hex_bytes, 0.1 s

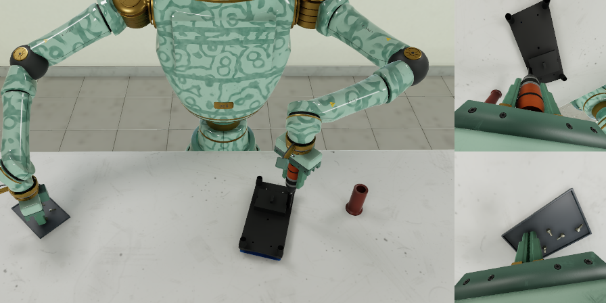R -506 997 692, 0 100 0, -45 0 89, 3. L 177 854 722, 0 100 0, -67 0 74, 37. Base. Camera 1772, 1 72 69, 100 -1 0

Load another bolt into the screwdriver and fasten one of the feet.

800800800800800800FFB800800800800800800FFF800800800
